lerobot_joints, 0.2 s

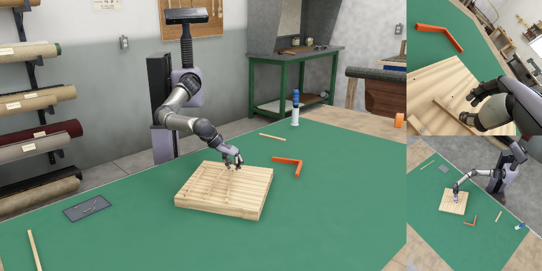R joints 129 115 68 70 -82 -65 -37, 308 -638 85, 9 6 -99, 98 -17 8, 19, tips 12 24 105, 20 55 105, 5 55 105, -8 34 55. Torso joints 682. Base. Camera 339 -1747 654, -12 92 -37, 99 11 -4
{"j1.pos": 128.7, "j2.pos": 115.4, "j3.pos": 67.7, "j4.pos": 70.0, "j5.pos": -81.9, "j6.pos": -65.0, "j7.pos": -37.0, "grip.pos": 23, "thumb_x.pos": 12.4, "thumb_y.pos": 23.7, "thumb_z.pos": 104.5, "index_x.pos": 19.5, "index_y.pos": 54.9, "index_z.pos": 105.2, "middle_x.pos": 4.9, "middle_y.pos": 55.0, "middle_z.pos": 104.9, "ring_x.pos": -8.3, "ring_y.pos": 33.6, "ring_z.pos": 55.4, "t1.pos": 682.4, "forward.pos": 0.0, "left.pos": 0.0, "turn_left.pos": 0.0}

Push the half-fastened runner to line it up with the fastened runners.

{"j1.pos": 128.9, "j2.pos": 116.2, "j3.pos": 66.2, "j4.pos": 70.3, "j5.pos": -81.5, "j6.pos": -63.6, "j7.pos": -37.8, "grip.pos": 24, "thumb_x.pos": 12.5, "thumb_y.pos": 23.3, "thumb_z.pos": 104.6, "index_x.pos": 19.6, "index_y.pos": 55.1, "index_z.pos": 105.2, "middle_x.pos": 4.9, "middle_y.pos": 54.9, "middle_z.pos": 105.0, "ring_x.pos": -8.3, "ring_y.pos": 33.6, "ring_z.pos": 55.5, "t1.pos": 682.4, "forward.pos": 0.1, "left.pos": 0.2, "turn_left.pos": 0.0}
